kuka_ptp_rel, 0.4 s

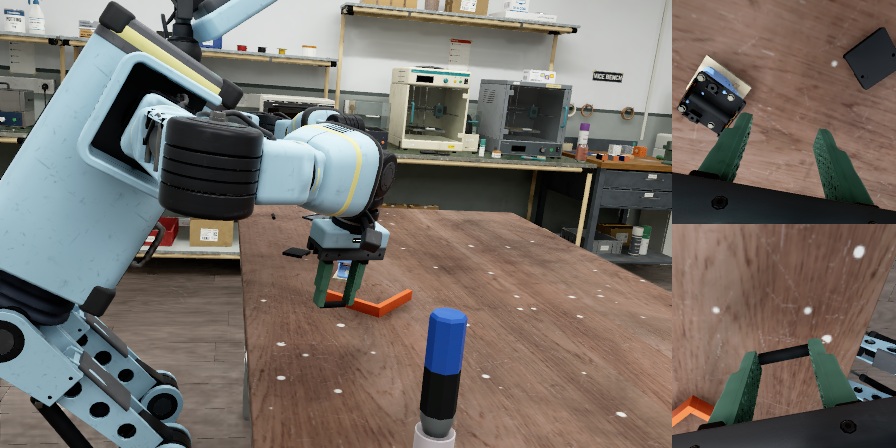R joints 93 91 -68 133 -84 84 -58, 326 -375 94, -10 14 -98, -98 -17 8, 42. L joints 109 21 -78 100 -100 100 -108, 487 56 105, 0 1 -100, 8 100 1, 54. Torso joints 355. Base. Camera 5 -1199 422, 35 91 -23, 94 -34 7

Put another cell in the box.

R: PTP_REL {A1 4.89, A2 -16.74, A3 -0.47, A4 -0.25, A5 -3.63, A6 6.06, A7 42.43}
R: GRIP(29.2)
L: PTP_REL {A1 -2.80, A2 14.02, A3 3.38, A4 8.60, A5 0.72, A6 0.64, A7 23.49}
SET_torso({t1 1.3})
